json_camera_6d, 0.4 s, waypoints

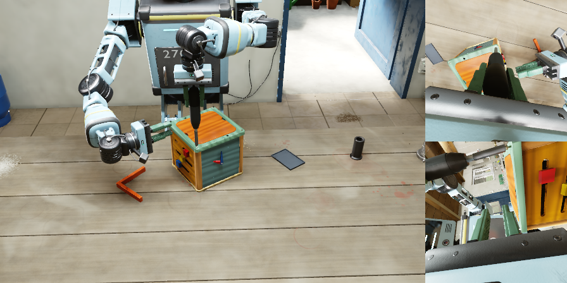R -152 -43 1481, 84 -33 43, 3 82 58, 24. L -57 -123 1368, 2 83 56, -100 3 -1, 34. Base. Camera 1049, -2 -82 -57
{"right": {"position": [-0.152, -0.043, 1.481], "rotation": [0.542, 0.473, -0.695, 0.027, 0.816, 0.577], "gripper": 0.024}, "left": {"position": [-0.057, -0.123, 1.368], "rotation": [0.021, 0.564, -0.826, -1.000, 0.028, -0.006], "gripper": 0.034}, "base": [0.000, 0.000, 0.000]}

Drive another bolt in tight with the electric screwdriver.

{"right": {"position": [-0.152, -0.044, 1.481], "rotation": [0.543, 0.472, -0.695, 0.027, 0.817, 0.577], "gripper": 0.024}, "left": {"position": [-0.057, -0.117, 1.371], "rotation": [0.021, 0.564, -0.826, -1.000, 0.029, -0.006], "gripper": 0.024}, "base": [0.000, 0.000, 0.000]}
